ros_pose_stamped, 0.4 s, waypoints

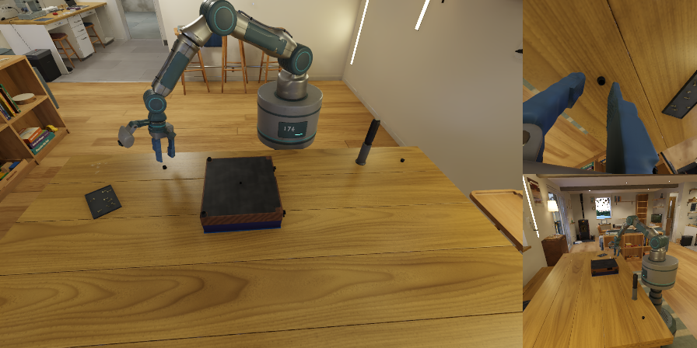R 362 -611 824, 13 -13 -98, 68 -71 19, 40. Base. Camera 1201 -250 1467, -74 7 -67, 7 100 2
pose: {position: {x: 0.3619, y: -0.6107, z: 0.8238}, orientation: {x: 0.923, y: 0.374, z: 0.035, w: 0.086}}
gripper: {position: 0.0400}
base: {forward: 0.0000, left: 0.0000, turn_left: 0.000}

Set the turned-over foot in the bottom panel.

pose: {position: {x: 0.3534, y: -0.6217, z: 0.8208}, orientation: {x: 0.920, y: 0.380, z: 0.036, w: 0.088}}
